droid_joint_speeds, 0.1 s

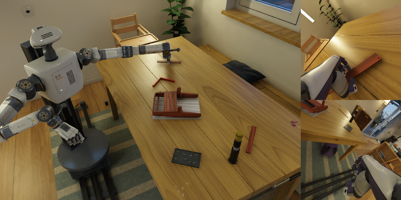R joints 58 70 -51 130 63 -74 41, 476 -250 120, 0 0 -100, 97 26 0, 22, tips 17 21 106, 17 73 107, 7 44 74, -10 41 66, -22 39 59. L joints 44 70 -29 33 32 -79 80, 347 877 7, 0 0 -100, 49 -87 0, 13, tips 17 -28 106, 18 -65 107, 6 -45 63, -10 -43 56, -22 -42 51. Torso joints 562. Base. Camera 1330 -620 1037, -50 60 -63, 80 59 -7

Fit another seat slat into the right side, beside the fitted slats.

[0.00, 0.00, 0.00, 0.00, 0.00, 0.00, 0.00, 0.77, 0.000, 0.000, 0.000, 0.000, 0.000, 0.000, 0.000, 0.000, 0.000, 0.000, 0.000, 0.000, 0.000, 0.000, 0.000, -0.09, 0.13, 0.05, 0.33, 0.08, -0.19, 0.01, 1.00, 0.000, 0.000, 0.000, 0.000, 0.000, 0.000, 0.000, 0.000, 0.000, 0.000, 0.000, 0.000, 0.000, 0.000, 0.000, 0.000, 0.000, 0.000, 0.00]
